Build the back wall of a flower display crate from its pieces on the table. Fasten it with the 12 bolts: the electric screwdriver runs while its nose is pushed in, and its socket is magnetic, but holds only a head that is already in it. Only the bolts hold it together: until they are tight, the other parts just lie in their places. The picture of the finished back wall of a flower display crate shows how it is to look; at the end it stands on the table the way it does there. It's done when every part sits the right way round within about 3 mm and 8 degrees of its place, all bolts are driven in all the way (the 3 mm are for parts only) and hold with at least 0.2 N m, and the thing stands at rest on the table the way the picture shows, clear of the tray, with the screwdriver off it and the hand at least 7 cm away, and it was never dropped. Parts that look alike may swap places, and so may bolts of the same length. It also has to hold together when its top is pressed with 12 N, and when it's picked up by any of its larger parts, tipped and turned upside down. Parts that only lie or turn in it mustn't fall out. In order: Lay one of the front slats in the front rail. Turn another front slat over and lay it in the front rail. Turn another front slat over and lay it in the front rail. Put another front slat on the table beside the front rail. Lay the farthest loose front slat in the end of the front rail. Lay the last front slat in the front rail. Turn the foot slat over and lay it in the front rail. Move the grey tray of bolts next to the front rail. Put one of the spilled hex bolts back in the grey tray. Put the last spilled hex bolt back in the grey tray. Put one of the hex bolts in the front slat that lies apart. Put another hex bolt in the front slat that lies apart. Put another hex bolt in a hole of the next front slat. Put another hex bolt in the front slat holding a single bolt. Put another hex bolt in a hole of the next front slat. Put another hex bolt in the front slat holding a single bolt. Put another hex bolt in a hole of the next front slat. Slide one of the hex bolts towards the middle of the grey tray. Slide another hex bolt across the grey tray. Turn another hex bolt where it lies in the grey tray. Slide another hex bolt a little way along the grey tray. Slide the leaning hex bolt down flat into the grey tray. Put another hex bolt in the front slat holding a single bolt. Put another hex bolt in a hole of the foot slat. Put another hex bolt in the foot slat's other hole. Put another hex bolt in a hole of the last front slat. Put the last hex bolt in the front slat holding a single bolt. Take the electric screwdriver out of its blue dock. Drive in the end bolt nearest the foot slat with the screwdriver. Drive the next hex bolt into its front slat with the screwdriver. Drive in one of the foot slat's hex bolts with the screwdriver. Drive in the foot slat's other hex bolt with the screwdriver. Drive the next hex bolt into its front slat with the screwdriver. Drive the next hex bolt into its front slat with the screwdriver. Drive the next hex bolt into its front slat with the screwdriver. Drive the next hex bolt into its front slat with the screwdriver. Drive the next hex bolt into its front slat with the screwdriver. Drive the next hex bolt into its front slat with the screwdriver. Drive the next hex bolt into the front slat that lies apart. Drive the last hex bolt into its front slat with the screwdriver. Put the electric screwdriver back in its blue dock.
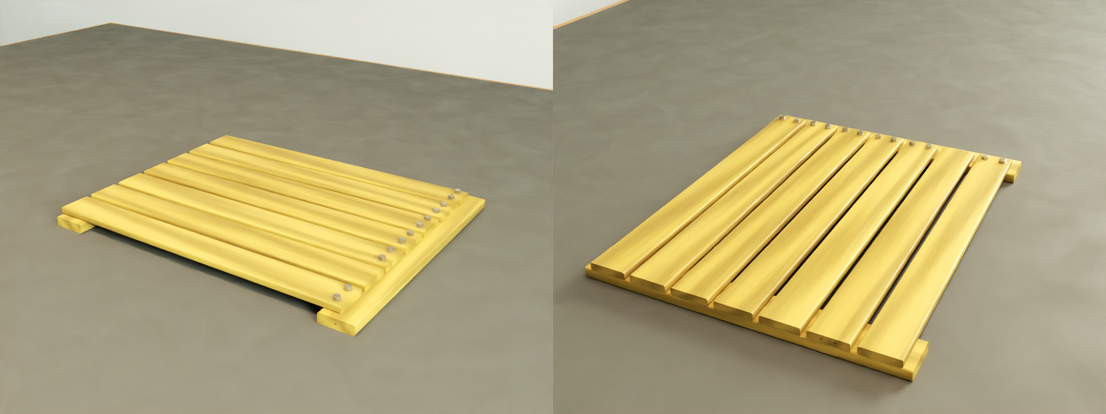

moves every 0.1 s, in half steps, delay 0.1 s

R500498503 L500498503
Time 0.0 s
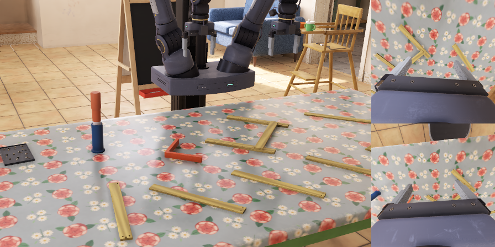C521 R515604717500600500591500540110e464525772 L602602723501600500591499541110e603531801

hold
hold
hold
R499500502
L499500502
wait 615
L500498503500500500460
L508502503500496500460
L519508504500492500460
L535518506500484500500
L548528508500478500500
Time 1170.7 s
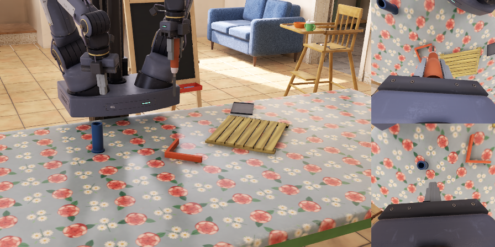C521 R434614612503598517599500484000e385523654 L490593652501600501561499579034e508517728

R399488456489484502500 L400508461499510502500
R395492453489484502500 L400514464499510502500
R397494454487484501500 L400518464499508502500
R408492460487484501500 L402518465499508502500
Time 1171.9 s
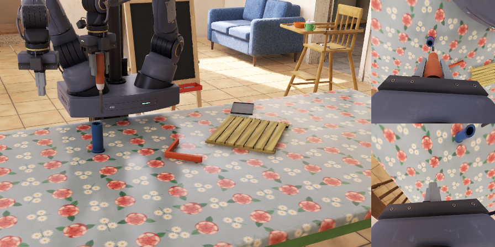C521 R393610593500600501600500508000e372522662 L429603629501600500574499567034e479527690

L485502494
hold
hold
R500498503 L502496504
hold
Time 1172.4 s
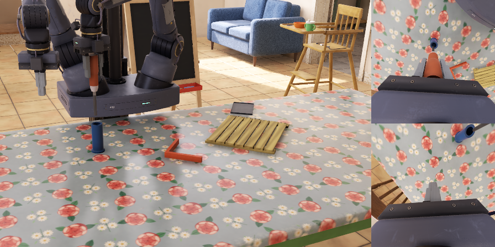C521 R393610593500600501600500508000e372522663 L426604628501600500574499567034e475529687

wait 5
L500498503
L500502503500502500500
L501508506
L501516506
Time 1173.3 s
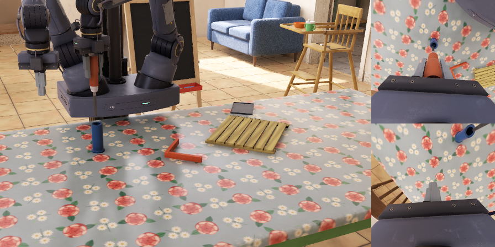C521 R393610593500600501600500508000e372522662 L426604628501600500575499566034e475529687

L501526506
L499536504
L500544503
L502550504
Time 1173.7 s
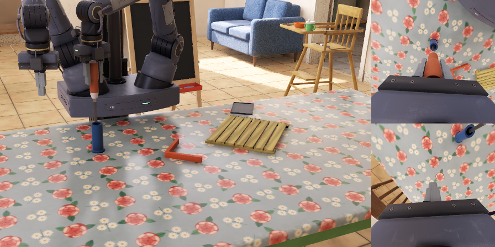C521 R393610593500600501600500508000e372522662 L426611628501600500575499566034e475530686

L504554505
L504558505
L503556502
L502550504
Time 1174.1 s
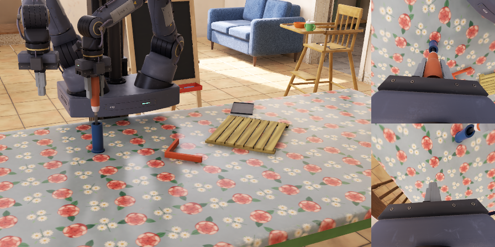C521 R393610593500600501600500508000e372522662 L426624629501600500575499566034e474533683

L501542506
L501534506
L501528506e498514486
L499518504
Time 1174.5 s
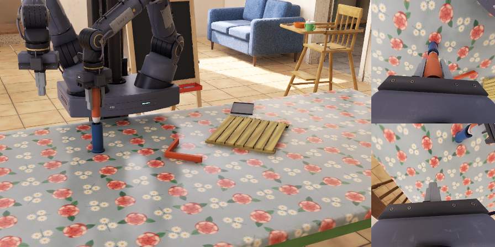C521 R393610593500600501600500508000e372522663 L426633629501600500575499566034e472536681

L500510503
L500504503
L499504502500500500500
hold
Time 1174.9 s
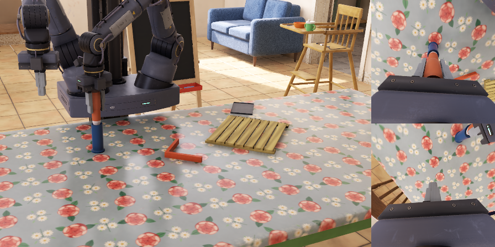C521 R393610593500600501600500508000e372522663 L426635629501600500575499566034e472537679

hold
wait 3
L498500503500500500522
hold
hold
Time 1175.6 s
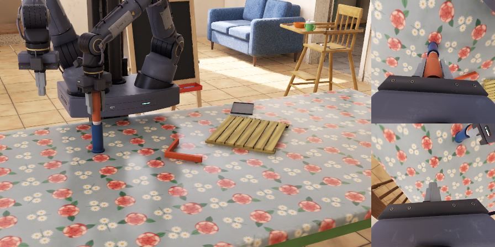C521 R393610593500600501600500508000e372522663 L426636629502600500575498566034e472537679

L498498503500500503500
hold
hold
hold
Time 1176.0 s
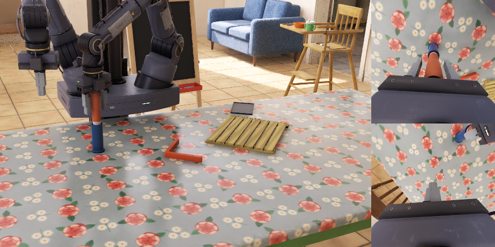C521 R393610593500600501600500508000e372522663 L426636629502600500575499566056e472537679

L502490501
L502478501
L500460503
L499444504
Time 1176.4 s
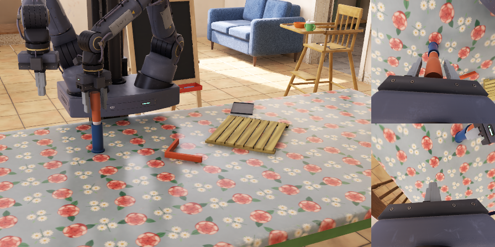C521 R393610593500600501600500508000e372522663 L426633629501600500575499566056e472537679

L498428503
L498420503
L500424503
L500434503
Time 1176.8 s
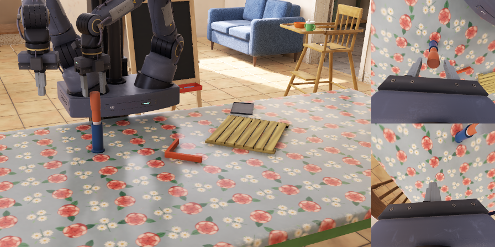C521 R393610593500600501600500508000e372522663 L425618629501600500575499567056e474532684

L500452503
L500470503
L500486503
hold
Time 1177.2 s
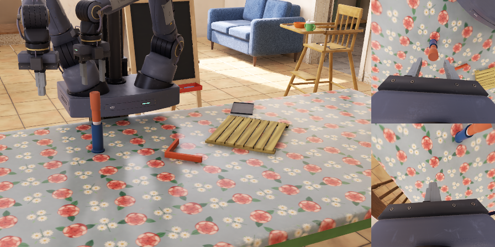C521 R393610593500600501600500508000e372522663 L425609629501600500575499567056e475530687

hold
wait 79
R500498503500500500540
R500498503500500500540
R500498503500500500540
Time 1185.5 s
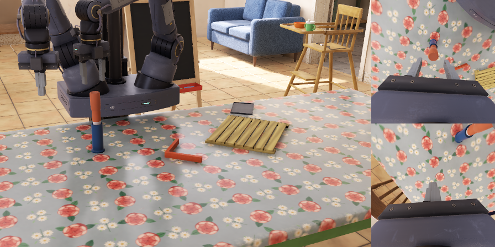C521 R393610593500600501600500508000e372522663 L425609629501600500575499567056e474530687

R500498503500500500540
R500498503500500500530
hold
hold
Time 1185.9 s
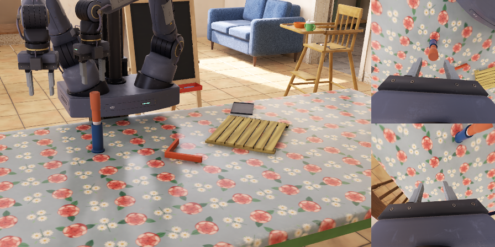C521 R393610593500600501600500508050e372522662 L425609629501600500575499567056e474530687

R503498502
hold
hold
R500498503
hold
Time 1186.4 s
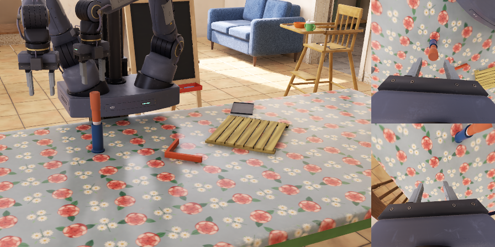C521 R393610593500600501600500508050e372522662 L425609629501600500575499567056e474530687

hold
hold
hold
hold
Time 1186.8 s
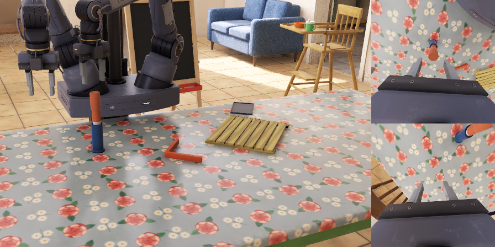C521 R393610593500600501600500508050e372522662 L425609629501600500575499567056e474530687

hold
hold
hold
hold
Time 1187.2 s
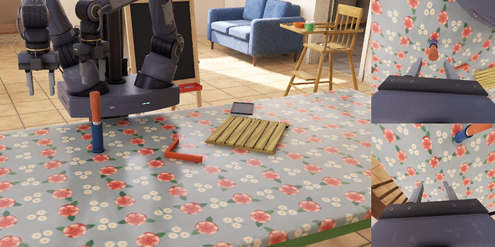C521 R393610593500600501600500508050e372522662 L425609629501600500575499567056e474530687

done
